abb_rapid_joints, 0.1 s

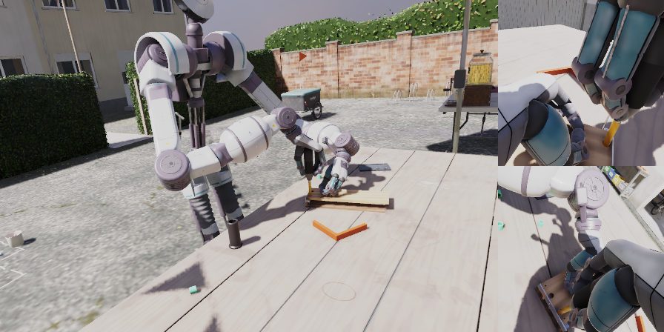R joints 39 28 -55 116 34 -78 18, 517 40 902, -6 -8 -99, 71 70 -10, 25, tips 22 36 152, 34 80 154, 9 82 153. L joints 30 31 -37 85 86 -64 -16, 562 59 805, -46 -45 -76, -71 71 0, 0, tips 24 -51 133, 28 -65 135, 9 -55 86. Torso joints 569. Base. Camera 1133 -1066 1352, -61 73 -31, 78 61 -11
T_ROB_R: MoveAbsJ [39.2,28.2,-55.0,115.6,34.4,-78.1,18.2], vmax, fine, tool0;
T_ROB_R: g_MoveTo 25.2;
T_ROB_R: Set_thumb [21.8,35.6,152.5];
T_ROB_R: Set_index [33.5,80.1,153.5];
T_ROB_R: Set_middle [9.1,82.3,152.9];
T_ROB_L: MoveAbsJ [29.9,31.1,-36.9,85.3,86.3,-63.6,-15.7], vmax, fine, tool0;
T_ROB_L: g_MoveTo 0.0;
T_ROB_L: Set_thumb [24.4,-50.8,133.0];
T_ROB_L: Set_index [27.8,-65.2,134.7];
T_ROB_L: Set_middle [8.6,-54.5,86.5];
Set_torso [568.6];
Set_base [0.0,0.0,0.0];

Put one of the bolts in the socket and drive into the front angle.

T_ROB_R: MoveAbsJ [39.0,28.3,-55.2,115.2,33.9,-77.7,18.0], vmax, fine, tool0;
T_ROB_R: g_MoveTo 10.6;
T_ROB_R: Set_thumb [23.7,62.5,143.5];
T_ROB_R: Set_index [31.4,68.8,149.6];
T_ROB_R: Set_middle [8.2,69.3,147.3];
T_ROB_L: MoveAbsJ [30.1,31.1,-36.9,85.3,86.3,-63.6,-15.7], vmax, fine, tool0;
T_ROB_L: g_MoveTo 0.4;
T_ROB_L: Set_thumb [24.9,-52.4,132.4];
T_ROB_L: Set_index [27.7,-63.7,133.9];
T_ROB_L: Set_middle [8.6,-53.9,86.4];
